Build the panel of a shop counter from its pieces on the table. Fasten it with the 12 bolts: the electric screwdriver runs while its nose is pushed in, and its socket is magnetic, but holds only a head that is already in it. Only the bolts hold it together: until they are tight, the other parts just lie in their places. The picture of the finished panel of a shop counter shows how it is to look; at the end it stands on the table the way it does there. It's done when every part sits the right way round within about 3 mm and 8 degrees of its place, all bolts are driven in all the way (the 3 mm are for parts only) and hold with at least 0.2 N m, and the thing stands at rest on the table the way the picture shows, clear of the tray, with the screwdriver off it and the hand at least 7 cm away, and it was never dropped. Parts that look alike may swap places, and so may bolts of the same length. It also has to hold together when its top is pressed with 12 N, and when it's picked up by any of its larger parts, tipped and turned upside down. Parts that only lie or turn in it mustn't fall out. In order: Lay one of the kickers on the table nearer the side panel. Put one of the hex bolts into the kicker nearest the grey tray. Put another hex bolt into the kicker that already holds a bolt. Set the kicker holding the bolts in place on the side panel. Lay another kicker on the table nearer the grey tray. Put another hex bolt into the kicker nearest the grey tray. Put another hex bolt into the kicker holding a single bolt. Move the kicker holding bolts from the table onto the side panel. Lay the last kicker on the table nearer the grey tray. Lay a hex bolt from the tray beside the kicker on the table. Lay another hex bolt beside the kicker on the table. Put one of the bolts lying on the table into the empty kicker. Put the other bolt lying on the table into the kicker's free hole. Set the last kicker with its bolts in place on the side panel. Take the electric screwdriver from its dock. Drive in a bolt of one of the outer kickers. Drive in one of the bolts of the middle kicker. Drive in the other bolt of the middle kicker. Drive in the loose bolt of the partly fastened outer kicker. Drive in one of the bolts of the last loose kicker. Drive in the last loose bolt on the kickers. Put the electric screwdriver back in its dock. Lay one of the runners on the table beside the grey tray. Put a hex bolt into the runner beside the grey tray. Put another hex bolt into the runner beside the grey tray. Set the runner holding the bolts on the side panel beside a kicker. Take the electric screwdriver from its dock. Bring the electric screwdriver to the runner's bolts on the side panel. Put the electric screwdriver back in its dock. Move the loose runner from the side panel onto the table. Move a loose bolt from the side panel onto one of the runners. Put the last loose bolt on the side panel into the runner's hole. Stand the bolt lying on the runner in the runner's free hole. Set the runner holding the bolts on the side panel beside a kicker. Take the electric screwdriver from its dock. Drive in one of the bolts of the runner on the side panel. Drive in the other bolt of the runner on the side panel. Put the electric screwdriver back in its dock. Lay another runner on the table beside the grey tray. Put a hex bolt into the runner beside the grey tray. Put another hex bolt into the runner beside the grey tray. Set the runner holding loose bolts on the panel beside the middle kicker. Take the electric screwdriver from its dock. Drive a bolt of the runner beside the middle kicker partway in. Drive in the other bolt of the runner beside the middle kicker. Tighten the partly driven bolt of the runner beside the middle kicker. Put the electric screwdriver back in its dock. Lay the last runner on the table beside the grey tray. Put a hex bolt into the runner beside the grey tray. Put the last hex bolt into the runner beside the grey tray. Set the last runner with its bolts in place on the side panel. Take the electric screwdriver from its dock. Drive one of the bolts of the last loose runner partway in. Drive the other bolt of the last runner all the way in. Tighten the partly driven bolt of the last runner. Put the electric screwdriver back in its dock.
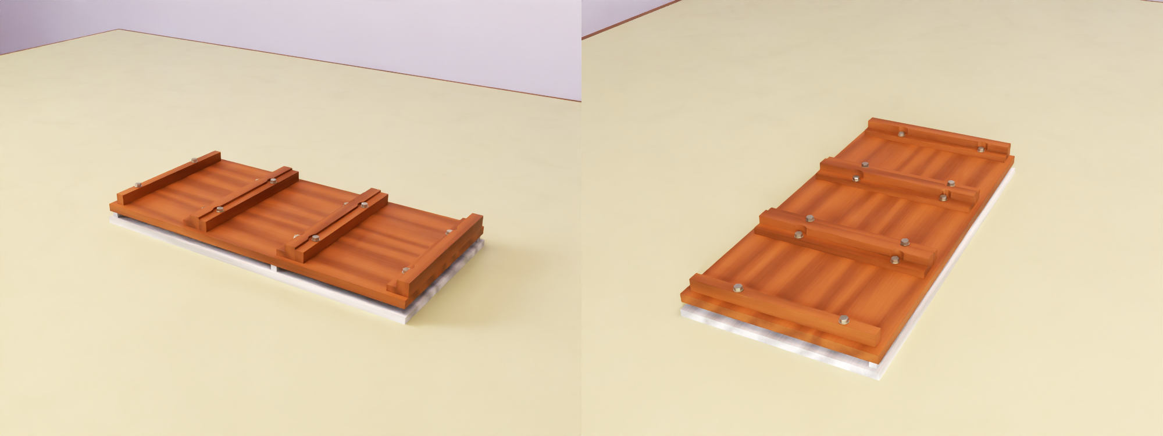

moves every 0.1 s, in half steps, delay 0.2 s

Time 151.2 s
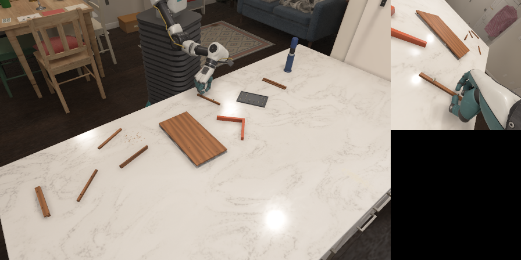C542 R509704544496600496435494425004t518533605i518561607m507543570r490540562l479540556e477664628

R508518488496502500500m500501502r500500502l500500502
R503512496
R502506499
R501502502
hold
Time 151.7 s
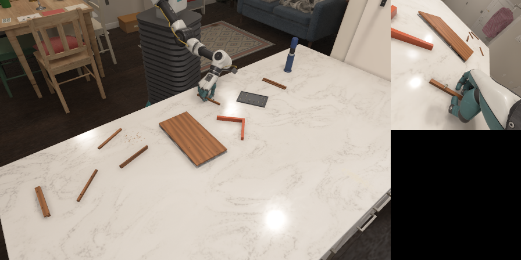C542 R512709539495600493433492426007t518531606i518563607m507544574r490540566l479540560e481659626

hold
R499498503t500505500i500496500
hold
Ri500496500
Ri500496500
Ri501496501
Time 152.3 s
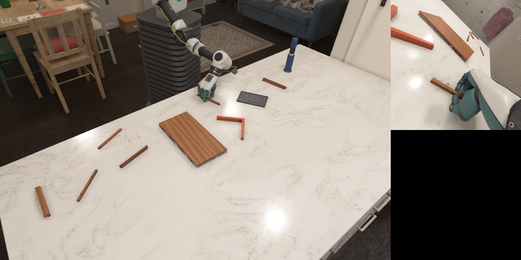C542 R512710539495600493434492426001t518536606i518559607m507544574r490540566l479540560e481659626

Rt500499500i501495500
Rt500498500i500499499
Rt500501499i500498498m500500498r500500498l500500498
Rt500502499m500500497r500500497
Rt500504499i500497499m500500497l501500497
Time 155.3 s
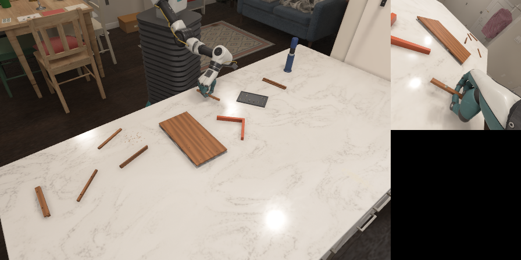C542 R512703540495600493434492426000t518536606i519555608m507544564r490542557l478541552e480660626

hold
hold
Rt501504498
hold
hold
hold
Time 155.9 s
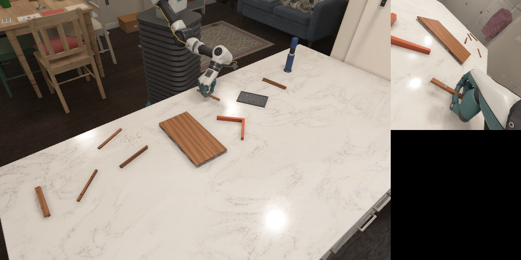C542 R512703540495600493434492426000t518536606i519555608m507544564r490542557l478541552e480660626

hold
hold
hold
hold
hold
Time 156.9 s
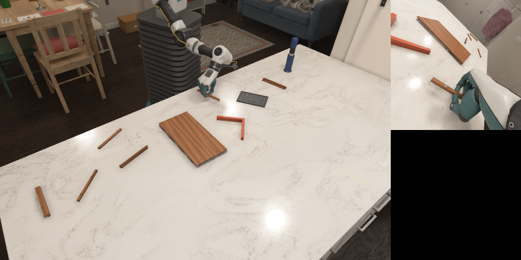C542 R512703540495600493434492426000t518536606i519555608m507544564r490542557l478541552e480660626

hold
hold
hold
hold
hold
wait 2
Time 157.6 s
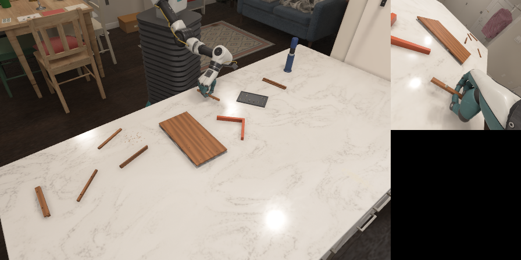C542 R512703540495600493434492426000t518536606i519555608m507544564r490542557l478541552e480660626

hold
hold
hold
hold
hold
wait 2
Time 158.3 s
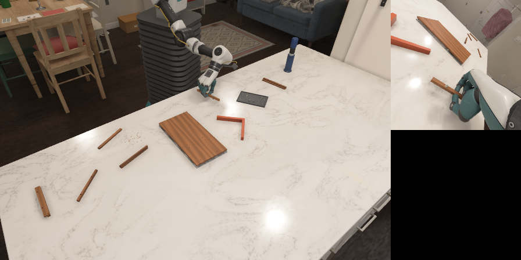C542 R512703540495600493434492426000t518536606i519555608m507544564r490542557l478541552e480660626

hold
R498494501500498500500
R496494497500494500500
R489492492500486500500
R485492487500478500500
R479490483500470500500
R477488480500464500500
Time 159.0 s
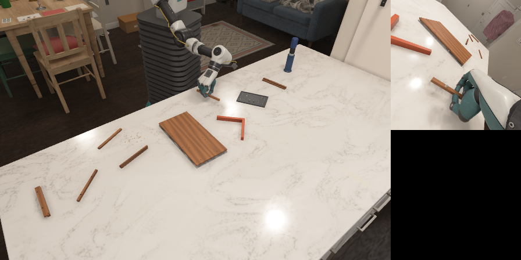C542 R511702538495600493438492422000t518536606i519555608m507544564r490542557l478541552e477662626

R474486477497462499500t500504498
R474486477497460499500
R474486477498460501500
R473486475500460500500
R473486475499460498500
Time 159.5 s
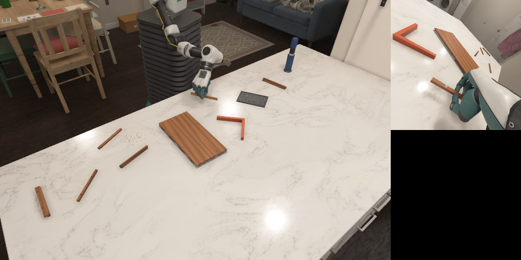C542 R505701532498600491465491407000t518536606i519555608m507544564r490542557l478541552e465668624

R473486475499460498500
R472484478497460499500
R471484476498460501500
R472486478500460500500
R472486478499460498500
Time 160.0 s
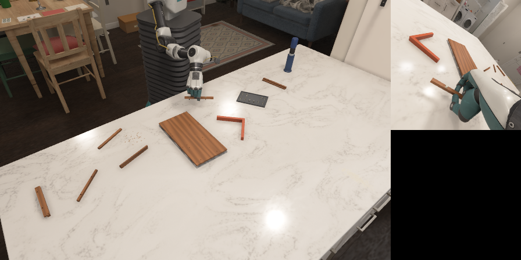C542 R499698526501600490499490400000t518536606i519555608m507544564r490542557l478541552e450668619

R470486479499460498500
R470488479499460498500
R472486478499462498500
R475486481499466498500
R482488484498474501500
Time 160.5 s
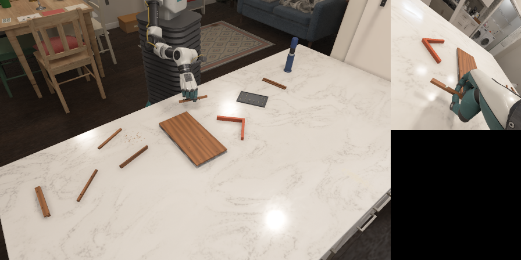C542 R492696520504600491533490406000t518536606i519555608m507544564r490542557l478541552e436663612

R489492490498482501500
R494492496500488500500
hold
R499494503
hold
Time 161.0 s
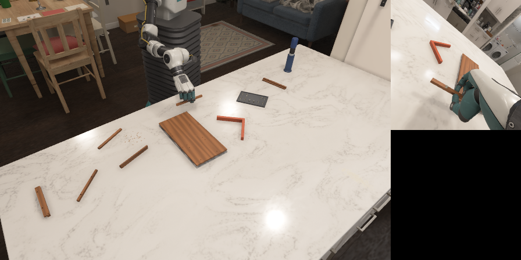C542 R489694516506599492549490414000t518536606i519555608m507544564r490542557l478541552e432659609

hold
R499496503
hold
hold
hold
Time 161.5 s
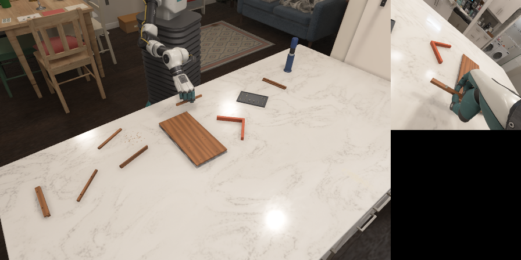C542 R489694516506599492549490414000t518536606i519555608m507544564r490542557l478541552e432659609

Rt501504498 B501497500
B503490500
B507480500
B510469501
B514459501
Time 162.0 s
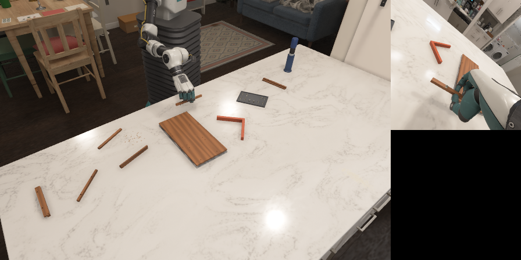C542 R488694514505599491549490414000t518536606i519555608m507544564r490542557l478541552e431659605

B517451501
B519445501
B520440501
B521437501
B521436501
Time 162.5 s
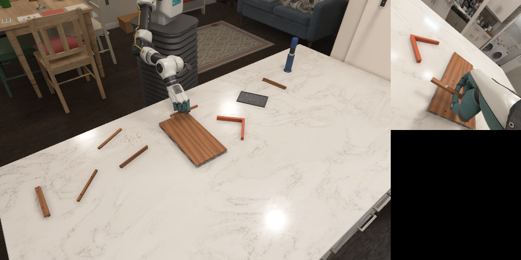C542 R482695489506599492550490414000t518536606i519555608m507544564r490542557l478541552e425659579

B521437501
B521437501
B519443501
B518447501
B515455501
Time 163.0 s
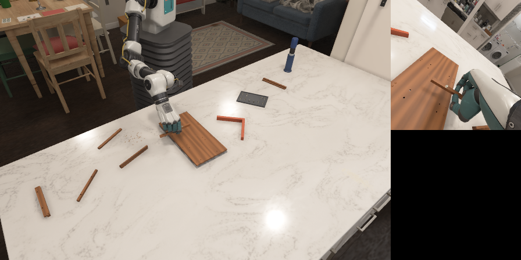C542 R474695455506600492550490414000t518536606i519555608m507544564r490542557l478541552e416659545

B513463501
B509474501
B506483500
hold
hold
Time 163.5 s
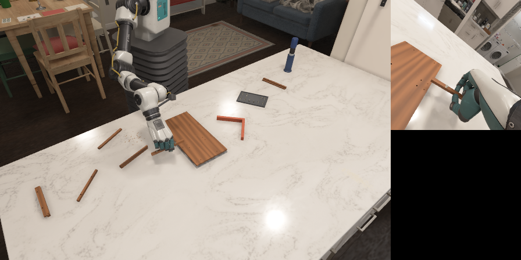C542 R469695435506600492550490414000t518536606i519555608m507544564r490542557l478541552e411659528

hold
hold
hold
hold
hold
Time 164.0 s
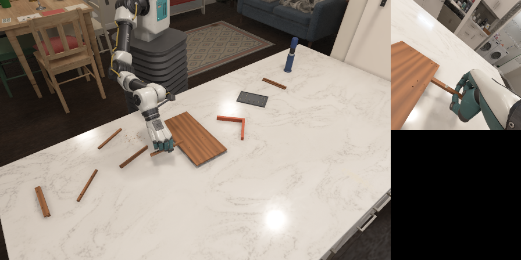C542 R469694435506599492550490414000t518536606i519555608m507544564r490542557l478541552e411659527

hold
hold
hold
hold
hold
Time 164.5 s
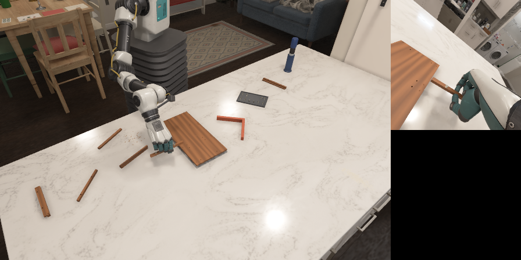C542 R469694435506599492550490414000t518536606i519555608m507544564r490542557l478541552e411659527

hold
hold
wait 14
Rt500504498
hold
hold
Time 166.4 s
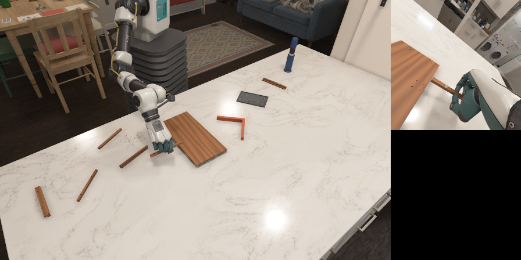C542 R469694434506599492550490414000t518536606i519555608m507544564r490542557l478541552e411659527

hold
hold
hold
hold
hold
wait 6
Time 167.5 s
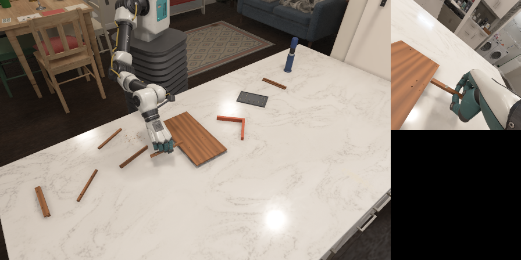C542 R469694434506599492550490414000t518536606i519555608m507544564r490542557l478541552e411659527

hold
hold
hold
hold
hold
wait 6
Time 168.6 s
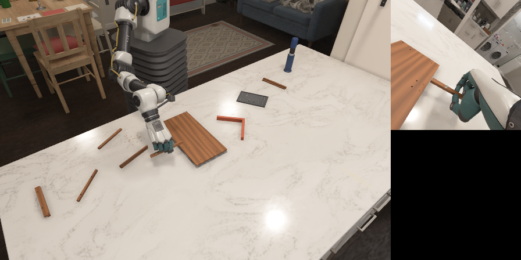C542 R469694434506599492550490414000t518536606i519555608m507544564r490542557l478541552e411659527

Rt501504498
hold
hold
hold
hold
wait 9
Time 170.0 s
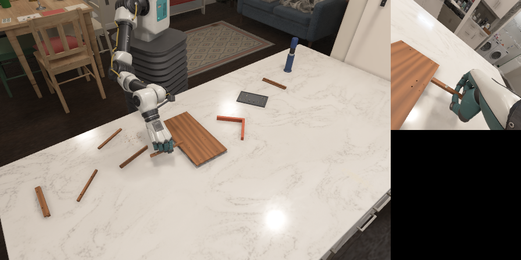C542 R469694434506599492550490414000t518536606i519555608m507544564r490542557l478541552e411659527

hold
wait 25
Rt500504498
hold
hold
hold
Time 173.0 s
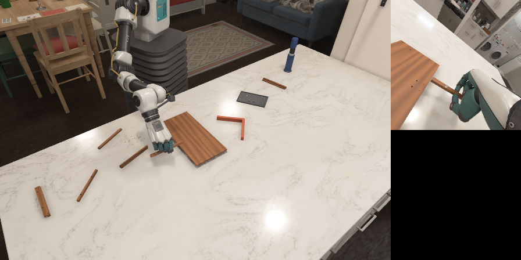C542 R469694434506599492550490414000t518536606i519555608m507544564r490542557l478541552e411659527

hold
hold
hold
hold
hold
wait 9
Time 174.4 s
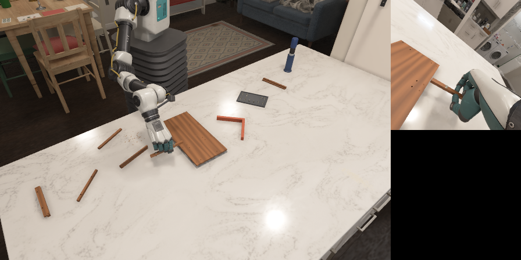C542 R469694434506599492550490414000t518536606i519555608m507544564r490542557l478541552e411659527

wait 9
Rt501504498
hold
hold
hold
hold
hold
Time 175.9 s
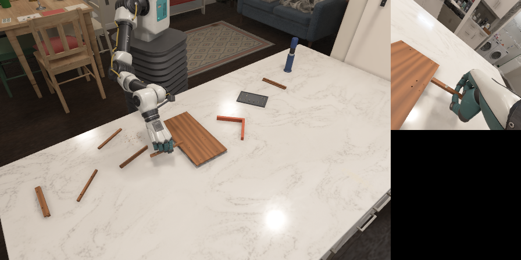C542 R469694434506599492550490414000t518536606i519555608m507544564r490542557l478541552e411659527

hold
hold
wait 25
R508496507
R518498514
R538504524
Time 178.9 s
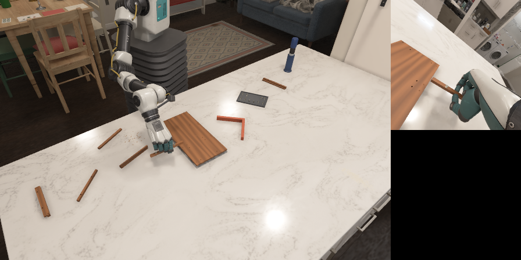C542 R469694435506599492550490414000t518536606i519555608m507544564r490542557l478541552e412659527

R553508533501500502500
R562510539
R563510541501498502500t500504498
R563510541
R562508539
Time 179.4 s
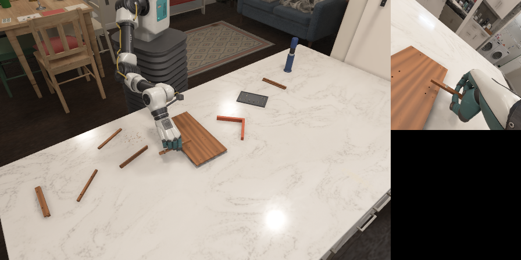C542 R480697441505600492550491414000t518536606i519555608m507544564r490542557l478541552e421664532

R562510539503500501500
R561512542
R553512539501498502500
R540512534
R524508522
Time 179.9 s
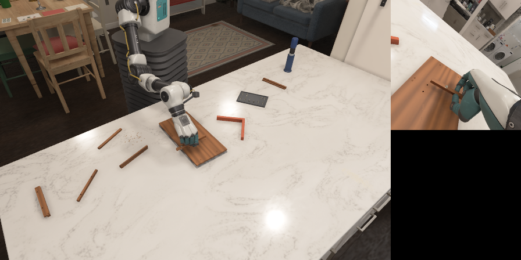C542 R495701451504600494551493414000t518536606i519555608m507544564r490542557l478541552e433668538

R512508512
R503506505
R500504504
R499502503
hold
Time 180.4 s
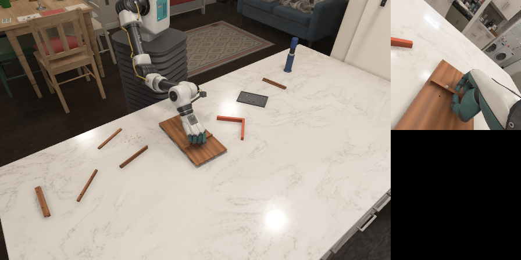C542 R500703454504600494552493415000t518536606i519555608m507544564r490542557l478541552e436669540

hold
R500496504
hold
R498498505
R499498503
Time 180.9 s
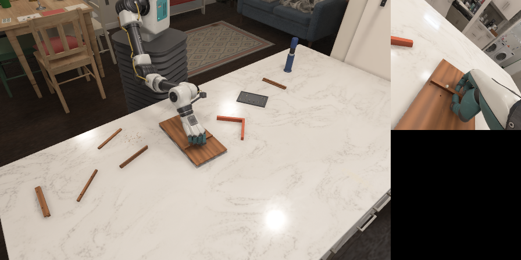C542 R500704454504600494552493415000t518536606i519555608m507544564r490542557l478541552e436670541

hold
R501498502
R501498502
R501498502
R500498500
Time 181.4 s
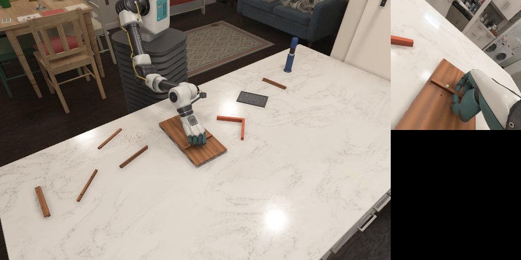C542 R500705454504600494552493415000t518536606i519555608m507544564r490542557l478541552e436670541

hold
hold
Ri501497499
hold
hold
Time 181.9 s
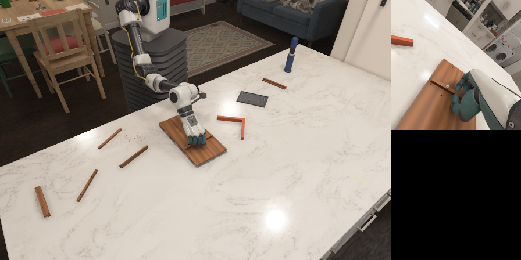C542 R500705454504600494552493415000t518536606i519555608m507544564r490542557l478541552e436669541

hold
hold
hold
hold
hold
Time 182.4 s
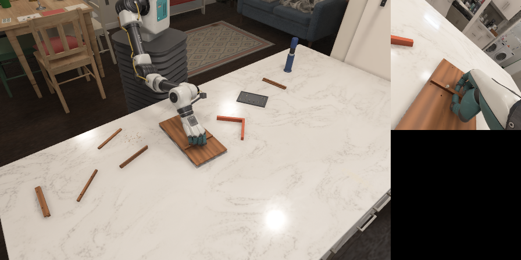C542 R500705454504600494552493415000t518536606i519555608m507544564r490542557l478541552e436669541

hold
hold
Rt501504498
hold
hold
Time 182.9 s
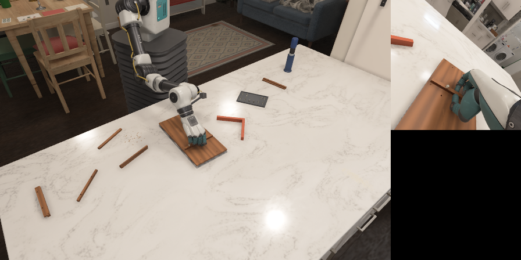C542 R500705454504600494552493415000t518536606i519555608m507544564r490542557l478541552e436669541

hold
hold
hold
hold
hold
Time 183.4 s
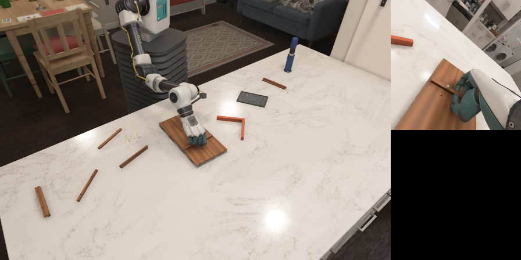C542 R500705454504600494552493415000t518536606i519555608m507544564r490542557l478541552e436669541

Rt501504499
hold
hold
hold
hold
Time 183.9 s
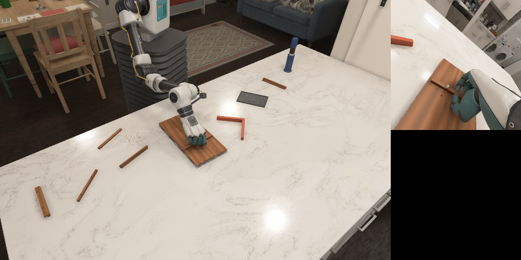C542 R500705454504600494552493415000t518536606i519555608m507544564r490542557l478541552e436669541

hold
hold
hold
Rt500502499i500499499
Rt499500500i500499500
